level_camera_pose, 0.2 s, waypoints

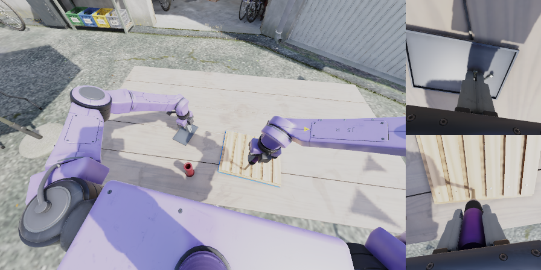R 215 533 199, 0 100 0, 99 0 -16, 30. L -85 693 445, 13 99 -7, 49 0 87, 3. Base. Camera 1470, 0 86 51, 100 0 0
R554633300500600500599500484030 L479673361513599493549500587003 B500500500

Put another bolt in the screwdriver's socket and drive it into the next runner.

R554633300500600500599500484021 L479673361509600496549500587006
